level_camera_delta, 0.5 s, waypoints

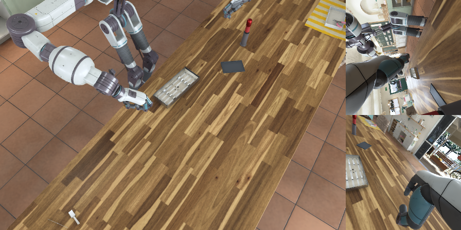R -169 1186 745, 0 100 0, 100 0 -8, 17, tips 25 32 133, 26 85 135, 9 55 93. L 422 1272 1508, -4 42 -91, 100 5 -2, 0, tips 84 -118 99, 33 -101 130, 7 -105 138. Base. Camera 1469, 0 86 51, 100 0 0

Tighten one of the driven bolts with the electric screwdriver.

done
